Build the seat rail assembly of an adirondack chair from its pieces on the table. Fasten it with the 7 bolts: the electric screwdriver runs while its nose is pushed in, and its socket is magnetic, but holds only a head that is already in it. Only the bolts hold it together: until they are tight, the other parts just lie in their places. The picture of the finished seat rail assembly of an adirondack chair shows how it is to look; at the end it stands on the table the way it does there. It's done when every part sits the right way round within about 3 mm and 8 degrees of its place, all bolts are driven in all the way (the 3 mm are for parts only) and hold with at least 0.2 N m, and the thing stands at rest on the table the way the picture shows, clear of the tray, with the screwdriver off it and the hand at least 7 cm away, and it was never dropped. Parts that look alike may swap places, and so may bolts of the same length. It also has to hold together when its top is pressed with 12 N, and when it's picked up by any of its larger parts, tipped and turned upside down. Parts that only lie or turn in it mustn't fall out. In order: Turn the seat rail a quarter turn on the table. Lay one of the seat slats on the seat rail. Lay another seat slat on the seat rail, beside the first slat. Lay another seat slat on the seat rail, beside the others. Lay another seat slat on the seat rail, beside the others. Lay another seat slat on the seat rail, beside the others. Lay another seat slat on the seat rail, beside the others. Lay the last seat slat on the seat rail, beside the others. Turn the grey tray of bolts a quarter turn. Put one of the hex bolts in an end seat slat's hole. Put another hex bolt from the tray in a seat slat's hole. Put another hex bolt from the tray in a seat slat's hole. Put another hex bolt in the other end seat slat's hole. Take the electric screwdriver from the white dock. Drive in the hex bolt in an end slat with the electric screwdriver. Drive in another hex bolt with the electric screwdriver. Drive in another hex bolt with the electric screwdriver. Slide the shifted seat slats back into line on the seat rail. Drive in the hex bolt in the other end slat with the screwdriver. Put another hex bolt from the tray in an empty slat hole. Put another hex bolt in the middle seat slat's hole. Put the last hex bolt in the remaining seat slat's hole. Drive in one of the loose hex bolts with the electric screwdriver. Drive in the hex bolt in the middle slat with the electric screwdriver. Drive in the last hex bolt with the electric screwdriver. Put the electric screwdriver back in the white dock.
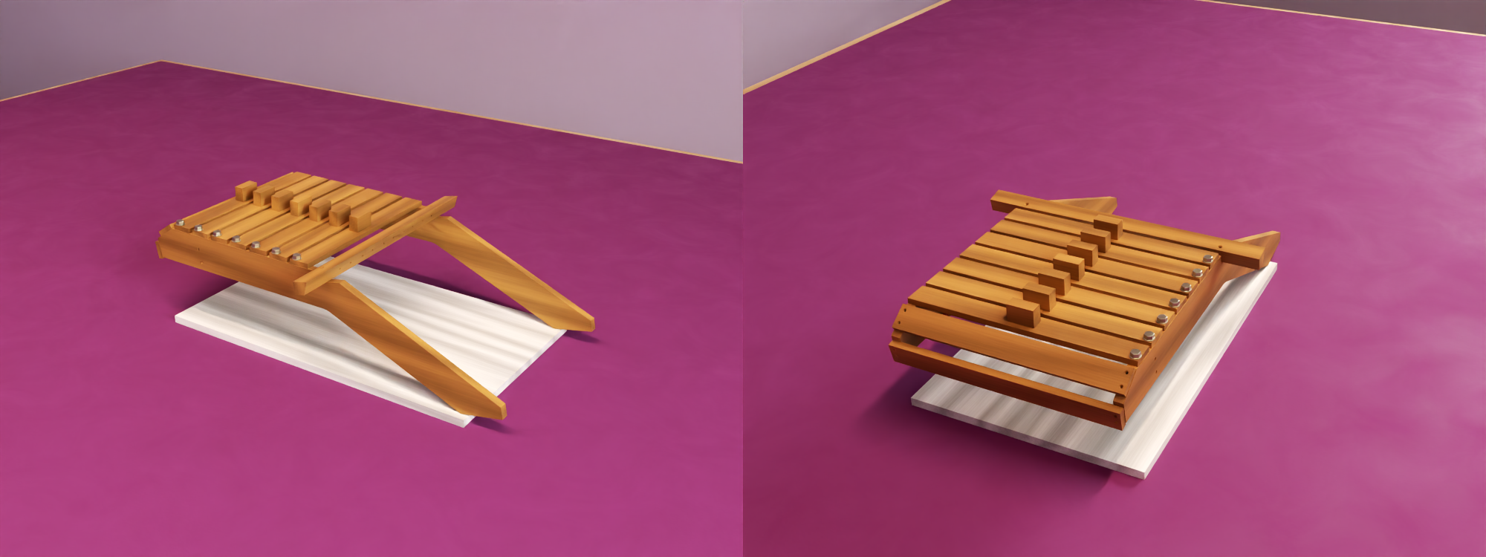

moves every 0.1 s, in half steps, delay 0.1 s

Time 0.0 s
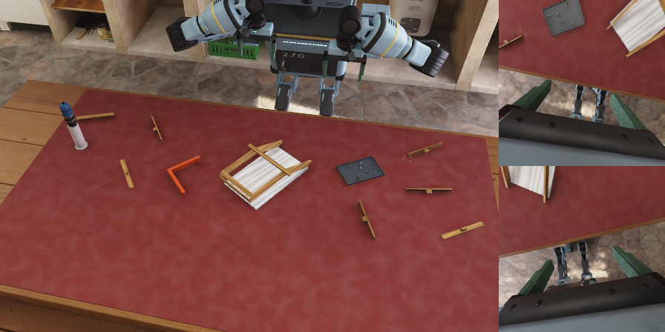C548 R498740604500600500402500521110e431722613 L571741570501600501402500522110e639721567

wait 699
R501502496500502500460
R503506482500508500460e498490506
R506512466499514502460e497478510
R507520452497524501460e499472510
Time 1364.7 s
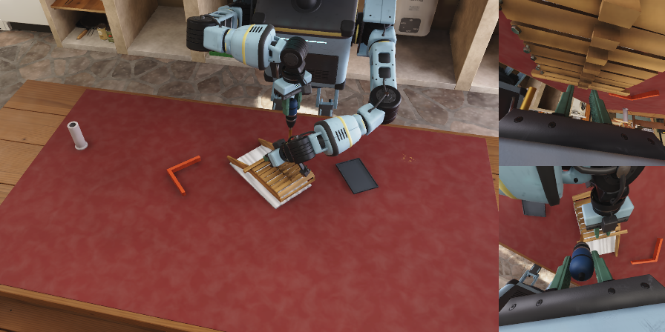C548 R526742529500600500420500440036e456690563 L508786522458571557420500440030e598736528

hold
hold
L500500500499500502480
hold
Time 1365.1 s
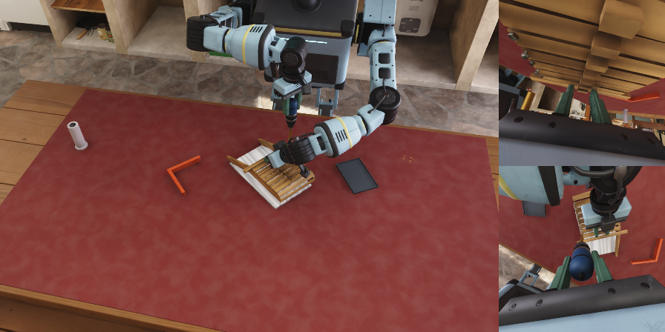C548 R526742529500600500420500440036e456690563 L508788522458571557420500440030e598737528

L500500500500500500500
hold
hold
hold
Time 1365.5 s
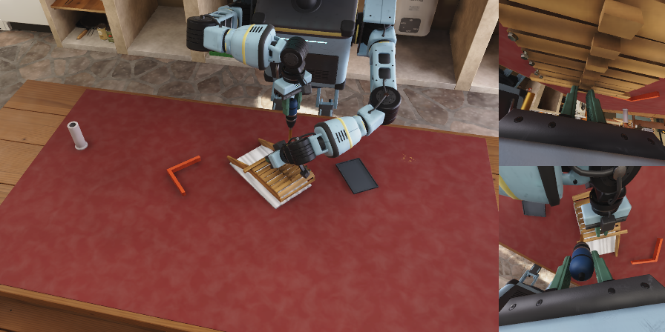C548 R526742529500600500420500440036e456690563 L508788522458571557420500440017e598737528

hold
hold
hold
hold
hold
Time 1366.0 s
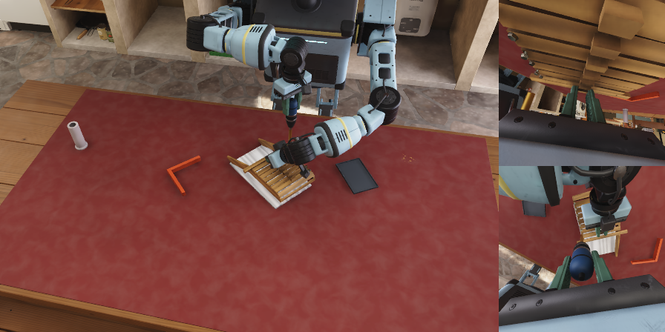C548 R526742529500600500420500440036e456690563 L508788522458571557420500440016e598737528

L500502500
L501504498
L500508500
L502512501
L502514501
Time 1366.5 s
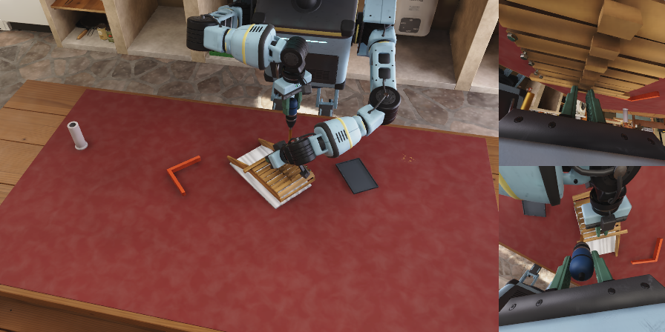C548 R526742530499600500420500440036e456690563 L508788522457570557420500440016e598737529

hold
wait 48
R500500500
R497510501
R494520500
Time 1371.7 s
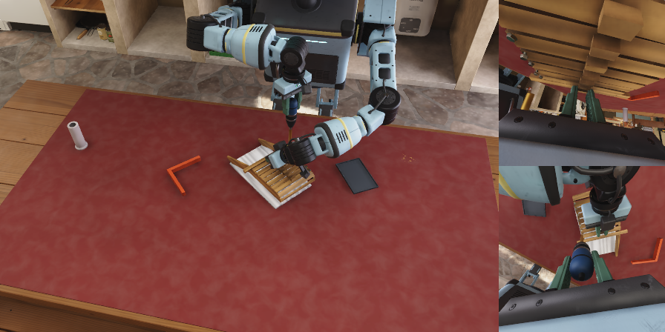C548 R526742530500600500420500440036e456690563 L508788522457570557420499440016e598737529

R494524500
R496522501
R497514501
hold
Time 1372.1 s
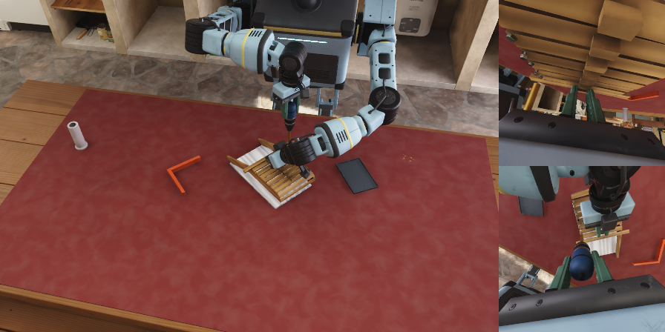C548 R525747530500600500420500440036e455692562 L508788522457570557420499440016e598737529

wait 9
R500500500
R499502502
hold
R498502499
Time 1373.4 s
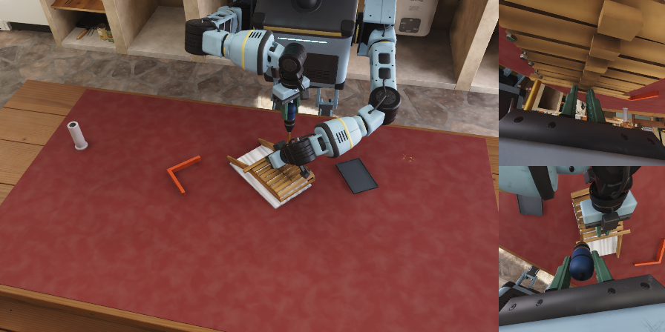C548 R525748531499600500420500440036e455693562 L508788522457570557420499440016e598737529

hold
R500502500e499494504
R499502502
R499502502
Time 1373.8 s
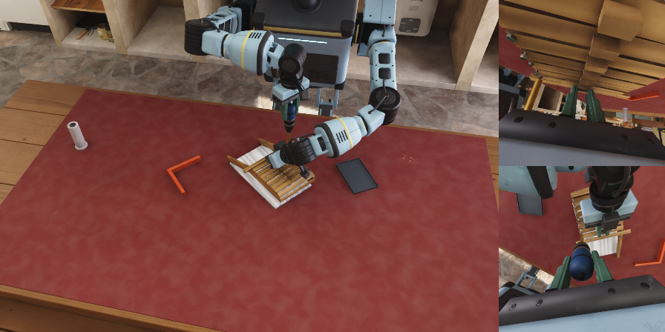C548 R524748531500600500420500440036e454693563 L508788522457570557420499440016e598738528

R500500500
R500504500
R498504499
R498504499
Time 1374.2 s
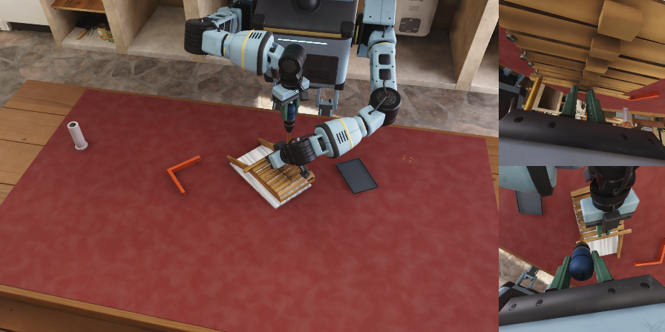C548 R524749531499600500420500440036e454693563 L508788522457570557420499440016e598738528

R498506499
hold
R498508499500500500500
hold
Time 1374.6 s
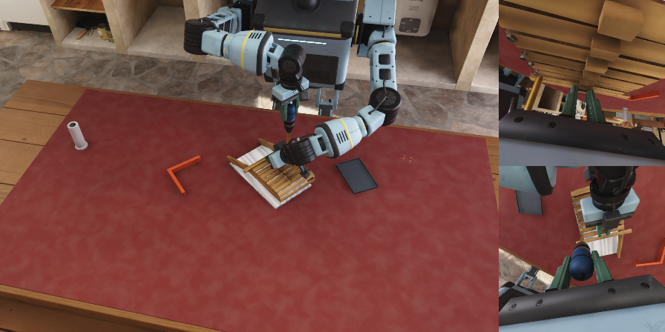C548 R524749531500600500420500440036e454693563 L508788522457570557420499440016e598738528

R497508497
R497510497
R498510499
R500510500
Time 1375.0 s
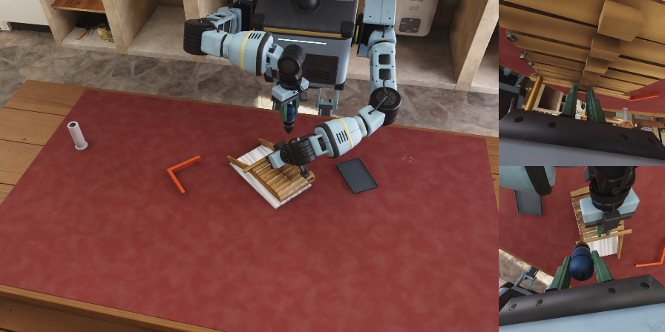C548 R524750531500600500420500440036e454693563 L508788522457570557420499440016e598738528

R500508500
R500508500
R500510500
hold
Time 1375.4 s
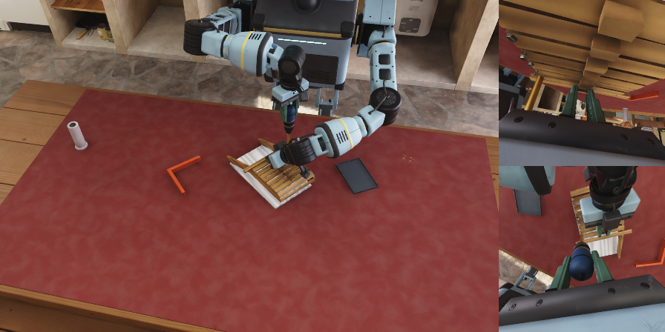C548 R524750531500600499420499440036e454693563 L508788522457570557420499440016e598738528

R500510500
hold
hold
hold
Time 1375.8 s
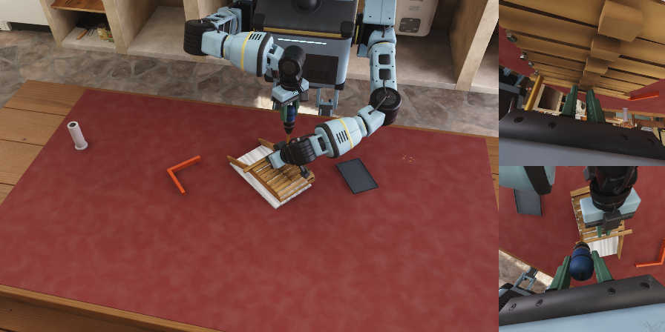C548 R524750531500600499420499440036e454693563 L508788522457570557420499440016e598738528

hold
hold
hold
hold
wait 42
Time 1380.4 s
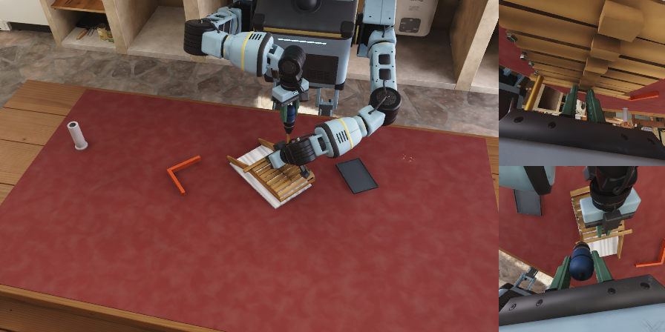C548 R524750531500600499420499440036e454693563 L508788522457570557420499440016e598738528

hold
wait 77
L500510500
L500504500
L500500500
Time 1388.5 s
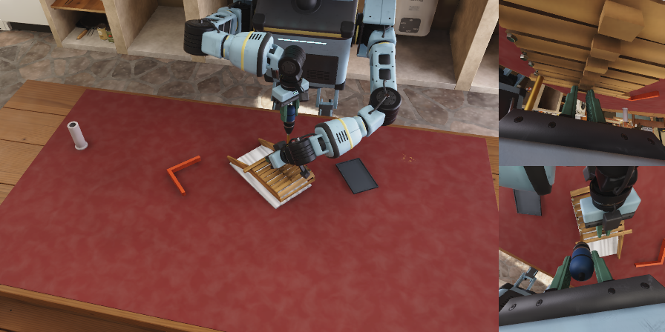C548 R524750531500600499420499440036e454693563 L508788522457570557420499440016e598738528

hold
R500508500
L503498499
L503498497
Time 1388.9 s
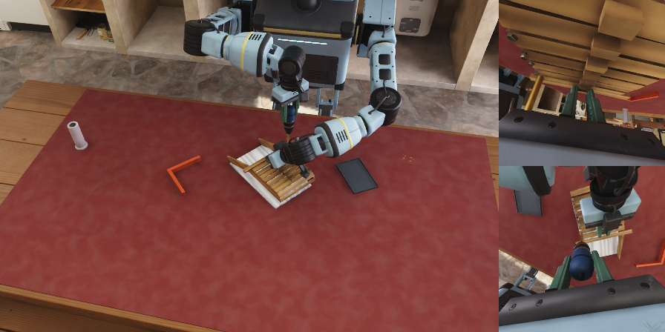C548 R524750531500600500420500440036e454693563 L508788522457571556420500440016e598738528

L504498495
hold
hold
hold
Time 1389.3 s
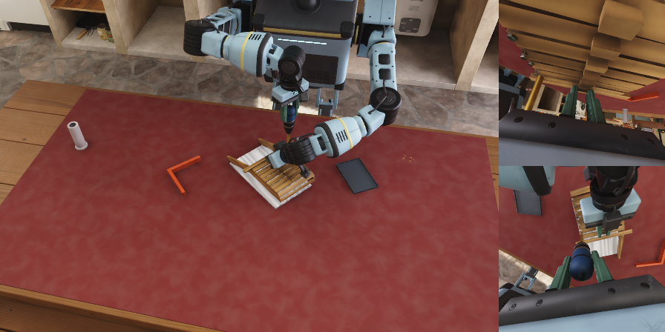C548 R524750531500600500420500440036e454693563 L508788522457571556420500440016e598738528

hold
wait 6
L503500499
L500500500
hold
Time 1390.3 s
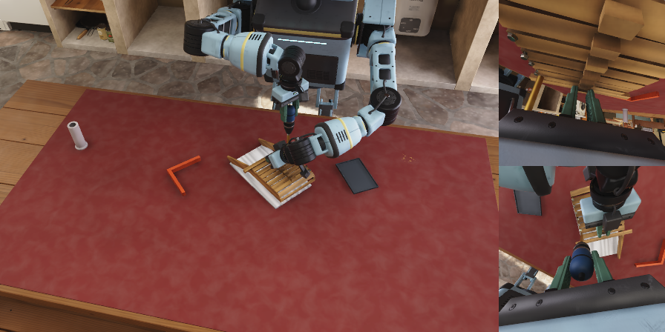C548 R524750531500600500420500440036e454693563 L508788522457571556420500440016e598738528

hold
hold
hold
hold
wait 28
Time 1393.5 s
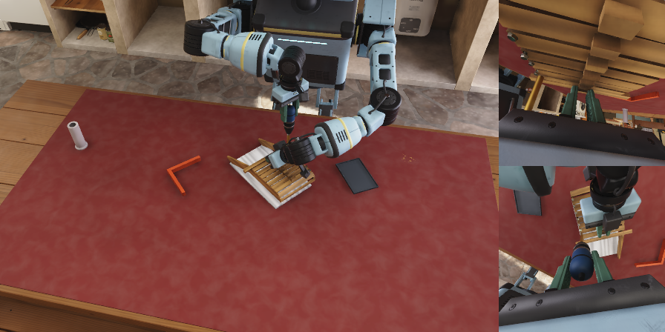C548 R524750531500600500420500440036e454693563 L508788522457571556420500440016e598738528

hold
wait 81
R500504500
R500496500
R500490500
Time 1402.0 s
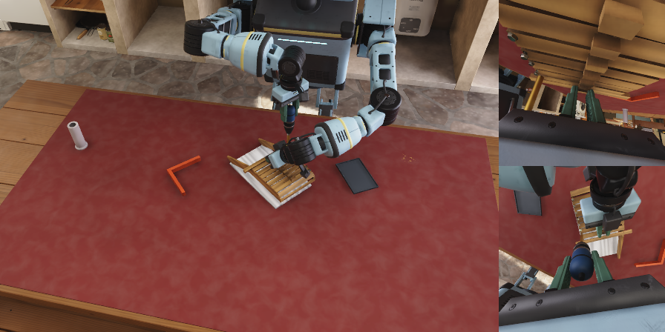C548 R524750531500600500420500440036e454693563 L508788522458571556420500440016e598738528

R499488502
R499476502
R500466500
R507468492
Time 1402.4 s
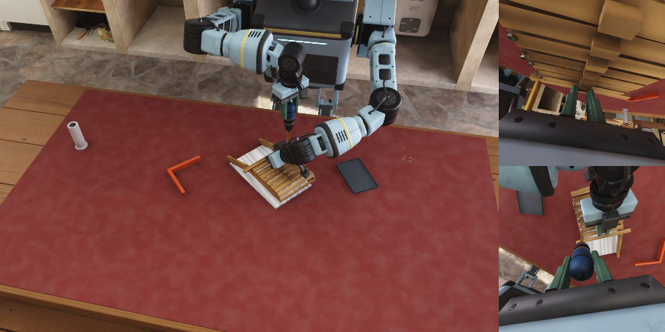C548 R524746531500600500420500440036e454692563 L508788522458571557420500440016e598738528

R515472484 L500500500500500500515
R519480479 L500500500500500500513
R515490478
R509498484 L500494500
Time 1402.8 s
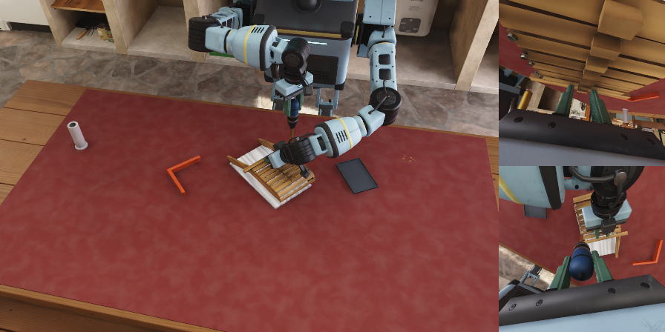C548 R527742528500600500420500440036e458690562 L508788522458571557420500440029e598738528

R504498493 L501484498
L507478492
L513478485500498500500
L516488482500496500500
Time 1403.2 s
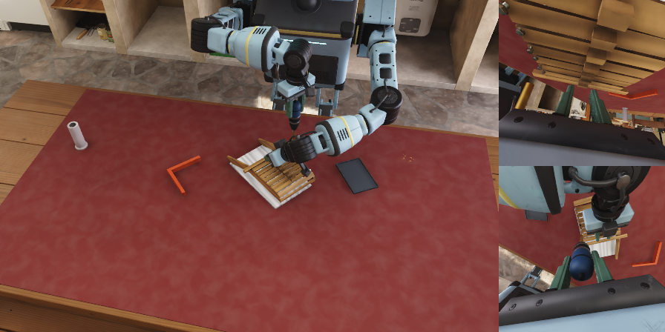C548 R528741526500600500420500440036e460690562 L509784520458571556420500440029e599736528

L514500483
L508506488
hold
hold
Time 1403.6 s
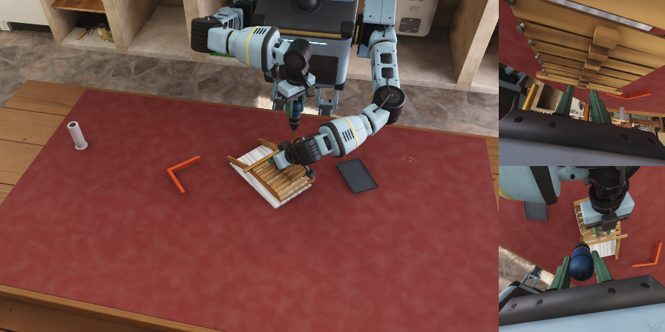C548 R528742526500600500420500440036e460690562 L512784517457571556421500439029e600736528

hold
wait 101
L500502500e497494501
L500508500
L497514501
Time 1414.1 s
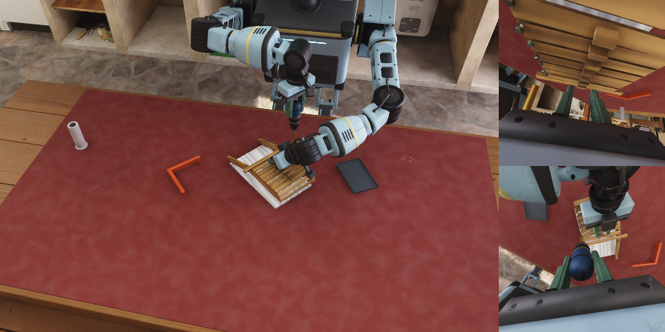C548 R528741526500600500420500440036e460690562 L511784517457571556421500439029e600735528

L499520502
R500498500 L501514498
hold
hold
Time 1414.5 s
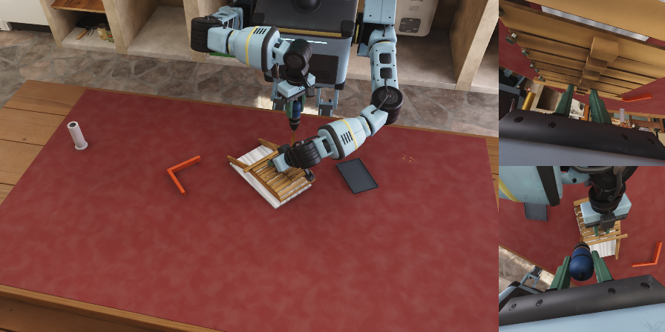C548 R528742526500600500420500440036e460690562 L511788517457571556421500439029e599737528

hold
L500500500500500500480
hold
hold
hold
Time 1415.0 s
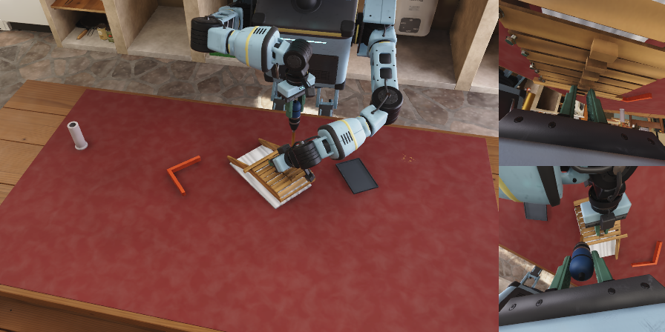C548 R528742526500600500420500440036e460690562 L511788517457571556421500439017e599737528

hold
hold
hold
hold
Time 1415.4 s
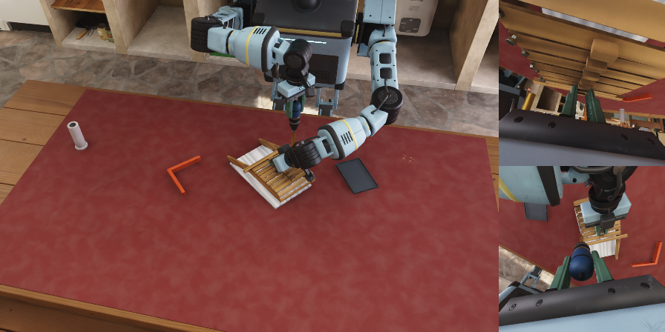C548 R528742526500600500420500440036e460690562 L511788517457571556421500439016e599737528

L502502501
L502504501
L502506501
L502510501
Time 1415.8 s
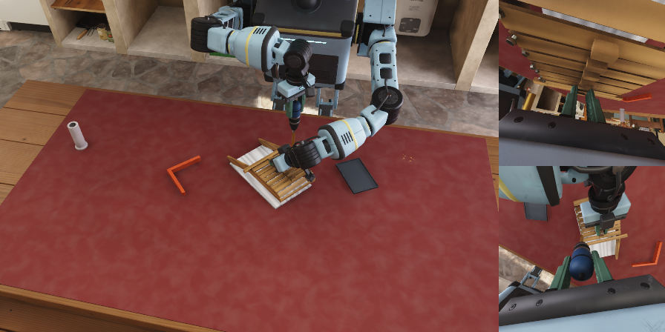C548 R528742526500600500420500440036e460690562 L511788517456571556421500439016e600737528

L502512501
hold
hold
hold
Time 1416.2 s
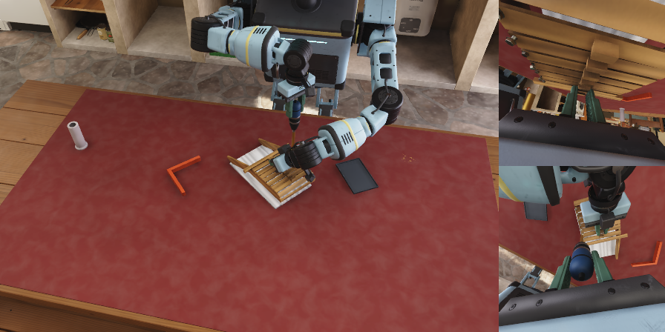C548 R528742526500600500420500440036e460690562 L511788517456570556421500439016e599737528

hold
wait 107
L499506502
L497502501
L497500503
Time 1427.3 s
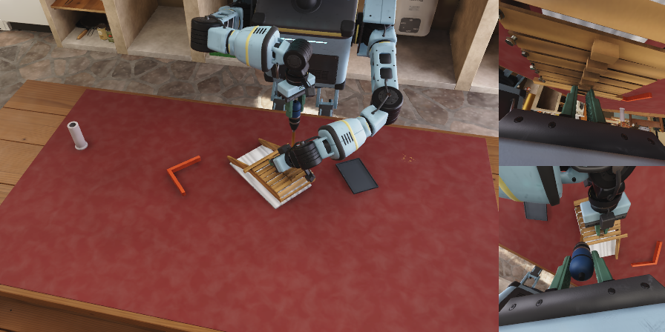C548 R528742526500600500420500440036e460690562 L511788517456570556421500439016e600737528

hold
hold
L500502500
L500504500
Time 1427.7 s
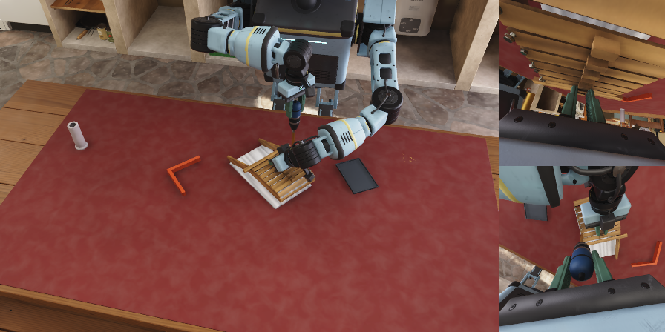C548 R528742526500600500420500440036e460690562 L511788518457571556421500439016e599737528

L500508500
L502512501
L503516499
hold
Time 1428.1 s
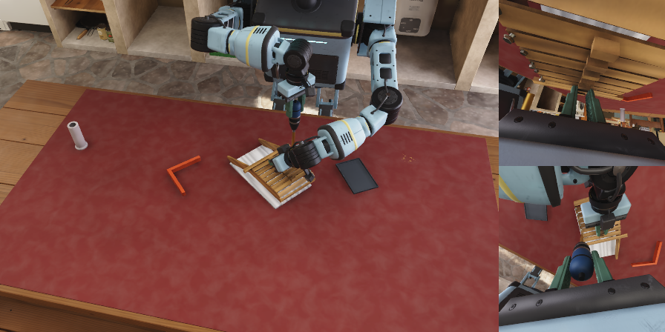C548 R528742526500600500420500440036e460690562 L511788518456570556421500439016e599737528

hold
hold
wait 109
L502510501
L499504502
